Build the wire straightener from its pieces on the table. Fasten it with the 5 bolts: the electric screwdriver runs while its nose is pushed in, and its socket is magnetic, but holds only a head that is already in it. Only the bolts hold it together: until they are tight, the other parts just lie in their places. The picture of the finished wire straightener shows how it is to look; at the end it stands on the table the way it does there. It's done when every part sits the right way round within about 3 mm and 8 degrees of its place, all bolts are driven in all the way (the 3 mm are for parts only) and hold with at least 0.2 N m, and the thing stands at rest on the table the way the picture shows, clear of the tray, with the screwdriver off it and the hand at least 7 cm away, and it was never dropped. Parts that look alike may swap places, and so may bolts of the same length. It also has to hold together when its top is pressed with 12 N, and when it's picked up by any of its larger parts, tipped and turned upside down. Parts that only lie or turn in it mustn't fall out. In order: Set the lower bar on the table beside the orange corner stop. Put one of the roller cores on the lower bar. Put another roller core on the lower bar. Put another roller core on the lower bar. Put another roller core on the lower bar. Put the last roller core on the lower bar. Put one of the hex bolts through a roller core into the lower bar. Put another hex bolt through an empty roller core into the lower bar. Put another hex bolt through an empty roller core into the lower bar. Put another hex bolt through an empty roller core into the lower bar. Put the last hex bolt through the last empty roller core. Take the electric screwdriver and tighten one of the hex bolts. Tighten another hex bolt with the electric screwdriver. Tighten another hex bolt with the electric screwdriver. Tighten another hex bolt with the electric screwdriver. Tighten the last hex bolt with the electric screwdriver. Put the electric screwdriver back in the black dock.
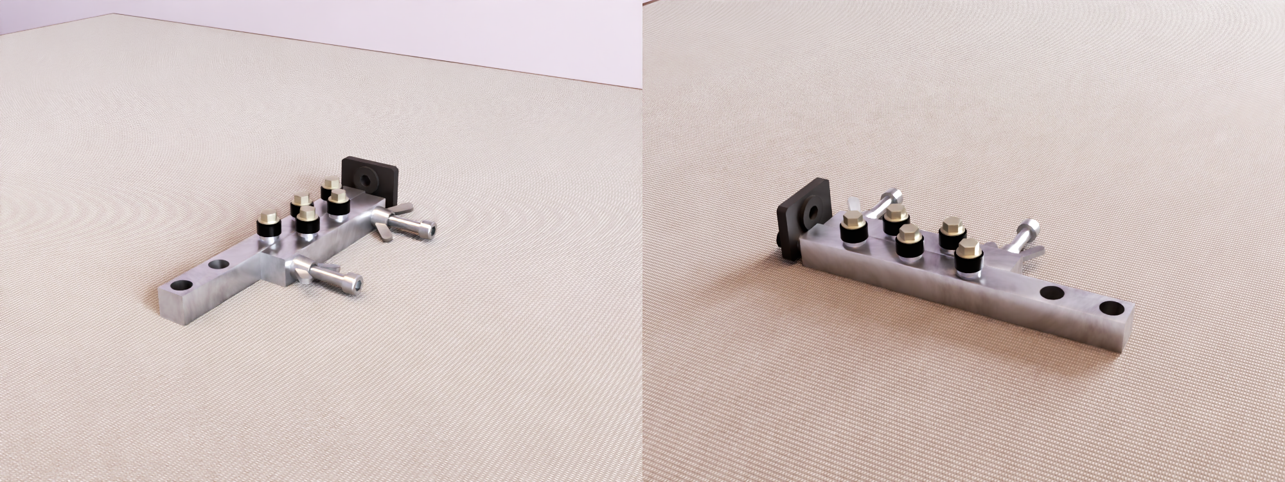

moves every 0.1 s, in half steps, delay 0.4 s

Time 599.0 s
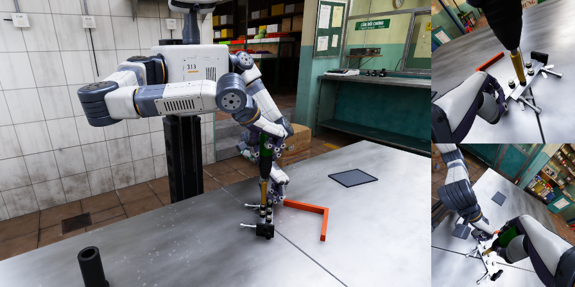C520 R533570414501599510593496535023t516530624i525565625m505571626r490543556l478541550e431529408 L541615425484596478424502565000t518456601i520449604m507455562r490457556l479459551e571586524

Rt502526490
hold
hold
Rt502525490
hold
hold
Rt502526490
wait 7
Rt503526490
hold
hold
R503498496
R503492496
R504490498500500500500
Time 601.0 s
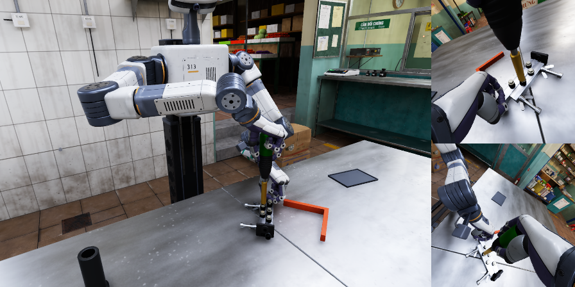C520 R533570414501599510593496535023t516529624i525565626m505571626r490543556l478541550e431529408 L541615425484596478424502565000t518456601i520449604m507455562r490457556l479459551e571586524

Rm500484494
hold
hold
hold
